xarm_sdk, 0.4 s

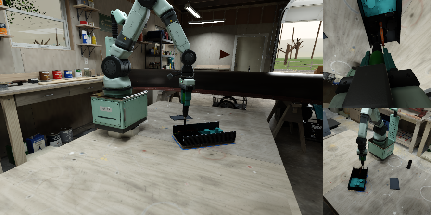R 357 65 207, -1 0 -100, 63 -77 0, 37. Camera 613 -800 418, -40 88 -26, 91 42 1
arm.set_servo_cartesian([356.8, 64.7, 206.8, -179.8, 0.5, 39.3])
arm.set_gripper_position(331)

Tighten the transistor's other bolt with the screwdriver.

arm.set_servo_cartesian([348.4, 77.2, 215.1, -179.9, 0.5, 39.3])
arm.set_gripper_position(8)
